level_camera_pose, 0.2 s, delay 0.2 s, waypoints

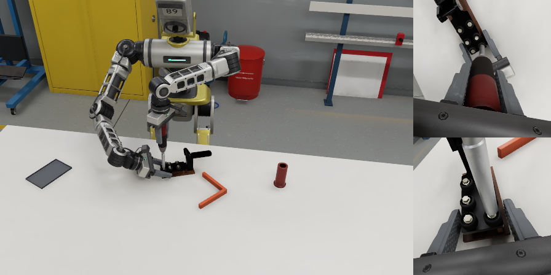R -134 1038 1205, 86 47 21, 24 0 -97, 58. L -143 867 1187, 0 100 0, -47 0 -88, 33. Base. Camera 1055, 1 59 81, 100 -2 0
R467760551586547521524500403058 L464717547500600500453500412033 B500500500

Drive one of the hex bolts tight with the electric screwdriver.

R467760551586547521524500403045 L464717547500600500453500412010
